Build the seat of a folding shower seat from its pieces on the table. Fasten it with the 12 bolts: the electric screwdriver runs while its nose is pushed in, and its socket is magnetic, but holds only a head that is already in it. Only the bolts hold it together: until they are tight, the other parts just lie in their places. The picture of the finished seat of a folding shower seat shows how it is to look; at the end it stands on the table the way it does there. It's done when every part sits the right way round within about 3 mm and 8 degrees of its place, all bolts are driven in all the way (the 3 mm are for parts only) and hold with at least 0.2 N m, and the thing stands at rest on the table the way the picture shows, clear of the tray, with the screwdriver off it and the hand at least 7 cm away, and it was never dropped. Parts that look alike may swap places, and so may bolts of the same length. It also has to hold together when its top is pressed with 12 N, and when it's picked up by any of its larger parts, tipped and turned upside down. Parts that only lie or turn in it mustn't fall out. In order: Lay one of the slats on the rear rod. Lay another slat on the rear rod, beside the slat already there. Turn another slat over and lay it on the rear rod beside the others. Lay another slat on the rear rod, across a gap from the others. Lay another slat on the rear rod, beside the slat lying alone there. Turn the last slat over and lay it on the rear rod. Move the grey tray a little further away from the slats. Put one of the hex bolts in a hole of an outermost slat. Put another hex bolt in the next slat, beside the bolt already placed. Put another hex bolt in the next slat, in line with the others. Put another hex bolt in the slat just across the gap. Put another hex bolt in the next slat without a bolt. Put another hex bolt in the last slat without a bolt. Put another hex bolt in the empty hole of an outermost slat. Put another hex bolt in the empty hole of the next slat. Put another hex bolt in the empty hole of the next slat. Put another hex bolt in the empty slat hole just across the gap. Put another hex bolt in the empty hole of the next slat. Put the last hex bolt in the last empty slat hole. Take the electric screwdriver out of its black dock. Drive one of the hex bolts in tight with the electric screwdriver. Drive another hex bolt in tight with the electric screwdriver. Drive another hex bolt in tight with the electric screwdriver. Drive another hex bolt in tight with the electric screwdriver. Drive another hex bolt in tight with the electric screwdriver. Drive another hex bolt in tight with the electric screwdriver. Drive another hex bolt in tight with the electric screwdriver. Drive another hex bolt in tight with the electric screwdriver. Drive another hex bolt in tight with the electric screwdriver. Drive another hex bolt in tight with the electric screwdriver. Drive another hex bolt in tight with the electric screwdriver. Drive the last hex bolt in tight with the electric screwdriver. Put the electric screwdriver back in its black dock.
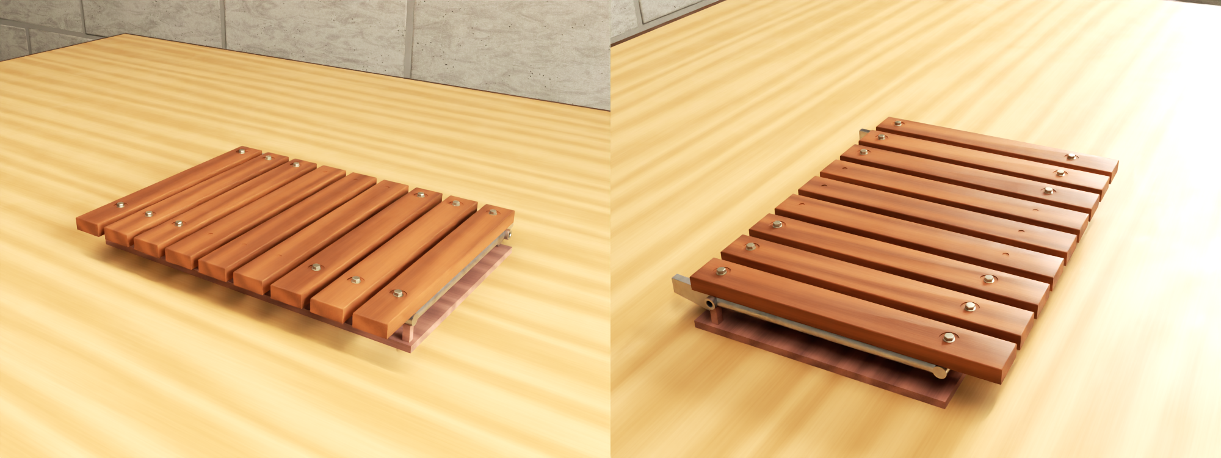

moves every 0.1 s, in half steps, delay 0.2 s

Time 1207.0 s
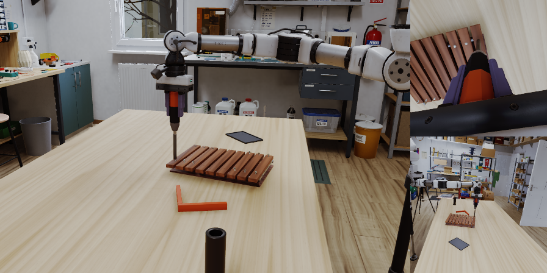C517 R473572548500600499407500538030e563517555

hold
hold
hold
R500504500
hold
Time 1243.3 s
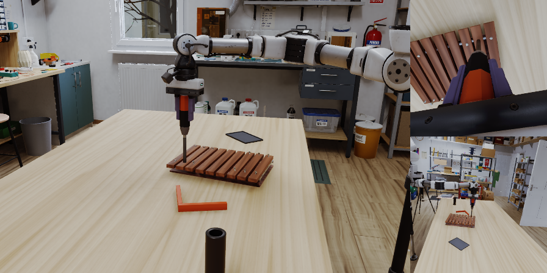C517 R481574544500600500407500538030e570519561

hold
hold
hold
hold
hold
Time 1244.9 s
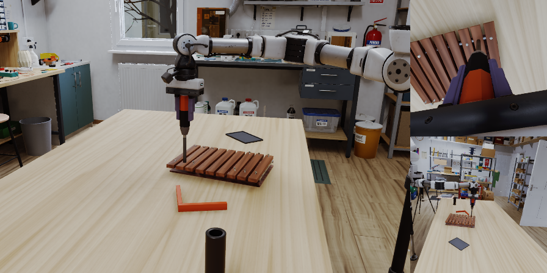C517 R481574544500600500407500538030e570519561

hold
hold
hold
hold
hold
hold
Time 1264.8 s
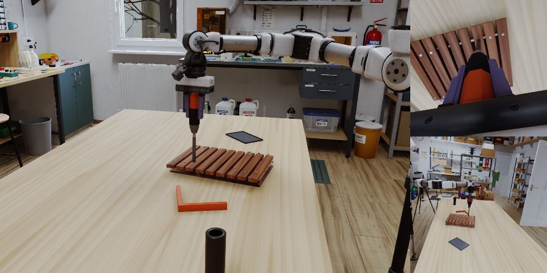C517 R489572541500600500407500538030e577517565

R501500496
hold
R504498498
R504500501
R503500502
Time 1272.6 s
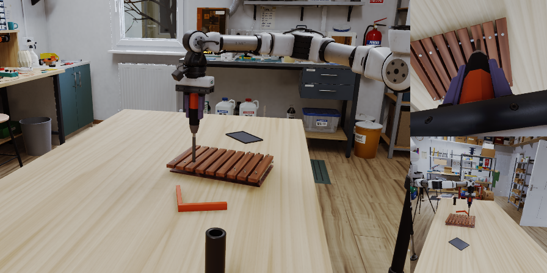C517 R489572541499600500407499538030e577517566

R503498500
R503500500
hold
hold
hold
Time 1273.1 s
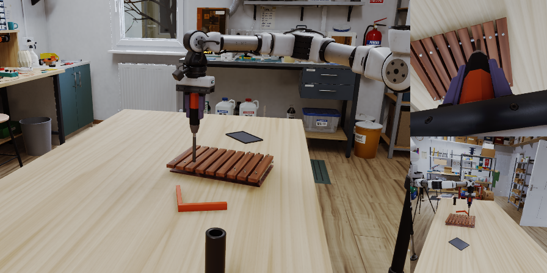C517 R489572541499600500407499538030e577517566

hold
hold
hold
hold
hold
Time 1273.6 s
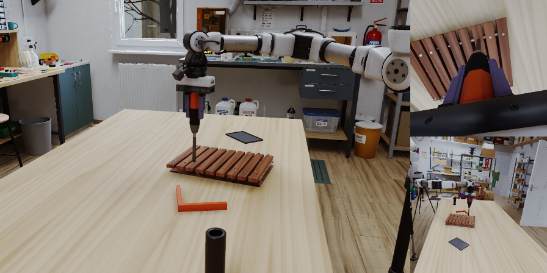C517 R489572541499600500407499538030e577517566

hold
hold
hold
hold
hold
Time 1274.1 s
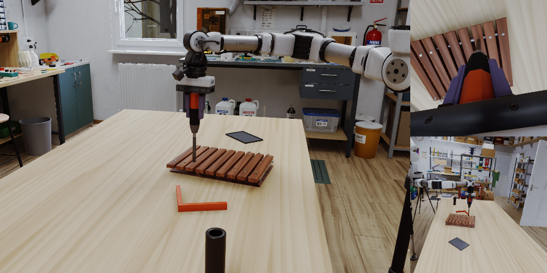C517 R489572541499600500407499538030e577517566

hold
hold
hold
hold
hold
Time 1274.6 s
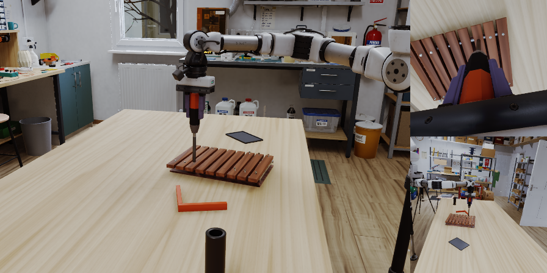C517 R489572541499600500407499538030e577517566

hold
hold
hold
hold
hold
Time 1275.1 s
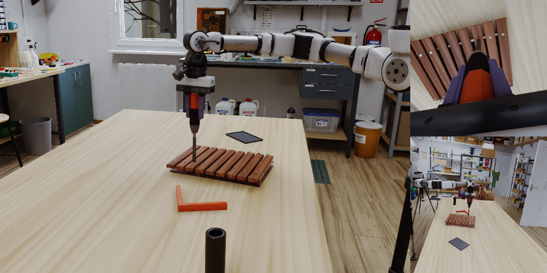C517 R489572541499600500407499538030e577517566

hold
hold
hold
hold
hold
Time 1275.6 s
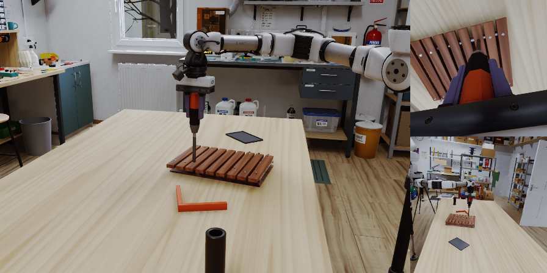C517 R489572541499600500407499538030e577517566

hold
hold
hold
hold
hold
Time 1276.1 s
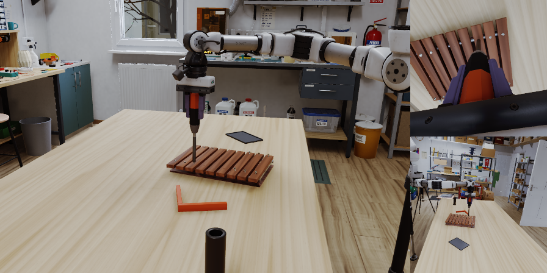C517 R489572541499600500407499538030e577517566

hold
hold
R502500501
R499498502
hold
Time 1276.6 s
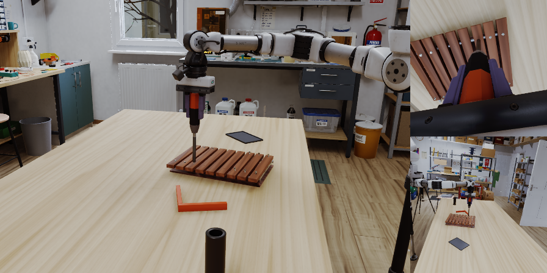C517 R489572541499600500407499538030e577517566

R498498499
R500498497
R501498496
R502498497
R504498498
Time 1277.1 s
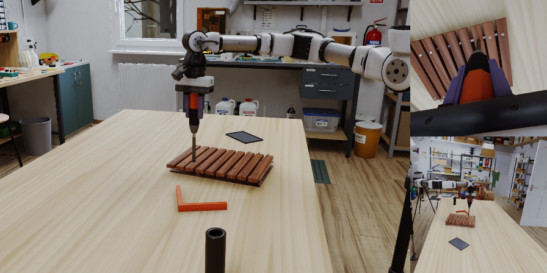C517 R489572541500600500407500538030e576517565

R504500501
hold
R500498503
R497498500
R497500498
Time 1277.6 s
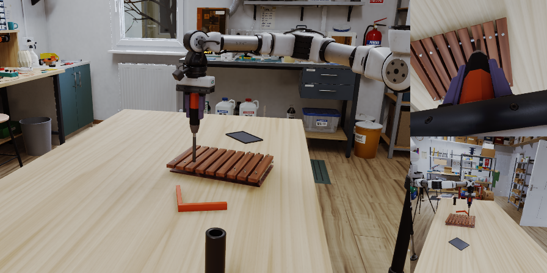C517 R489572541499600500407500538030e577517566

hold
R501500498
R503500500
hold
hold
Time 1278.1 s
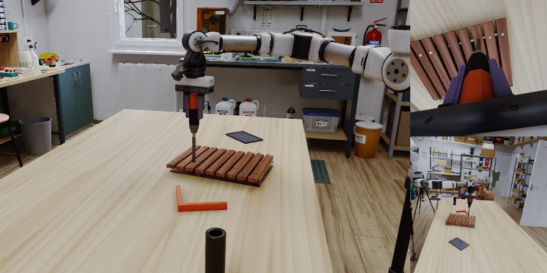C517 R489572541500600500407500538030e577517565

hold
hold
R502500497
hold
hold
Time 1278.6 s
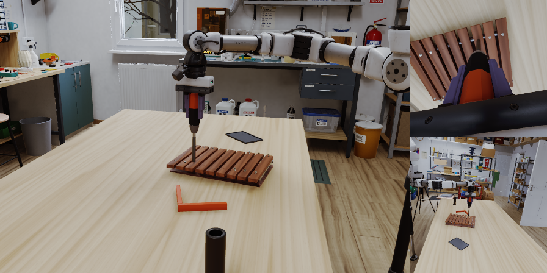C517 R489572541499600500407499538030e577517566

hold
hold
hold
hold
hold
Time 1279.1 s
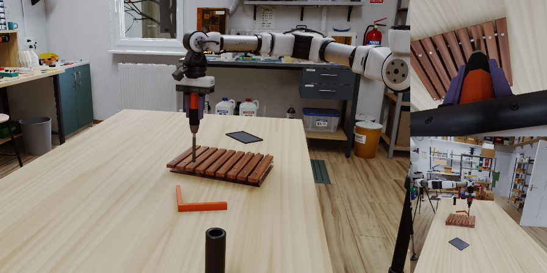C517 R489572541499600500407499538030e577517566

hold
hold
hold
hold
hold
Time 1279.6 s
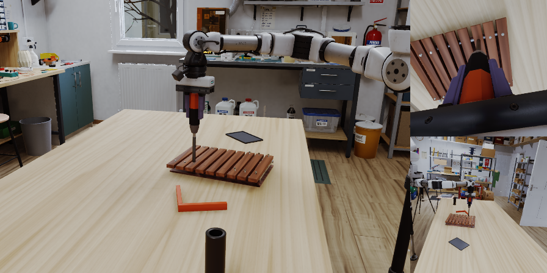C517 R489572541499600500407499538030e577517566

hold
hold
hold
hold
hold
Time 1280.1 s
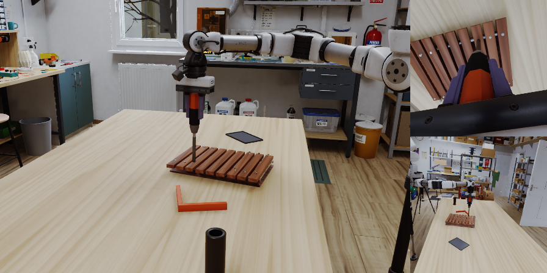C517 R489572541499600500407499538030e577517566

hold
hold
hold
hold
hold
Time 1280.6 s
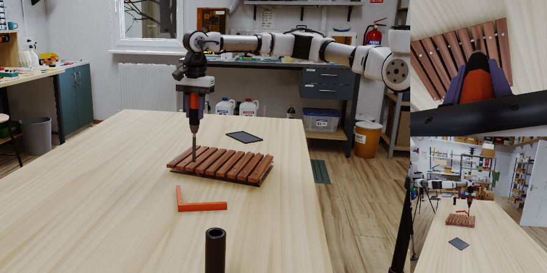C517 R489572541499600500407499538030e577517566

hold
hold
hold
hold
hold
hold
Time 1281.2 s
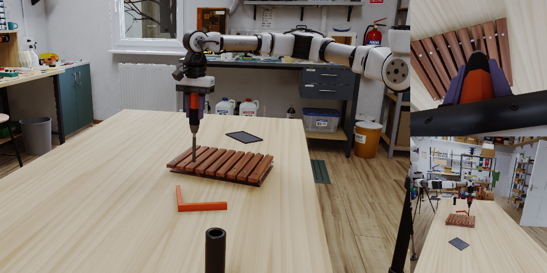C517 R489572541499600500407499538030e577517566

hold
hold
hold
hold
hold
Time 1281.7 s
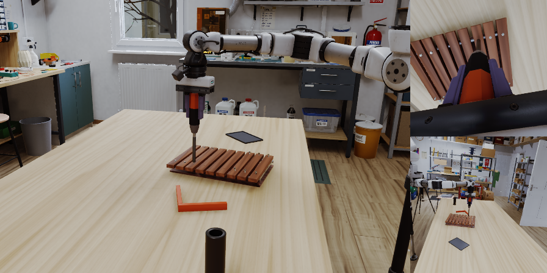C517 R489572541499600500407499538030e577517566

hold
hold
hold
hold
hold
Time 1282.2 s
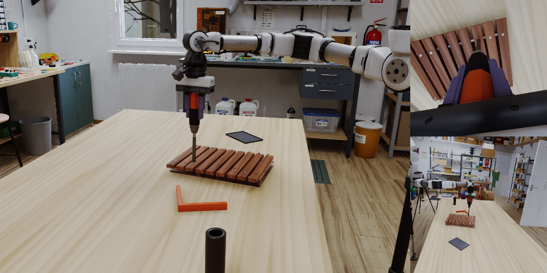C517 R489572541499600500407499538030e577517566

hold
hold
hold
hold
hold
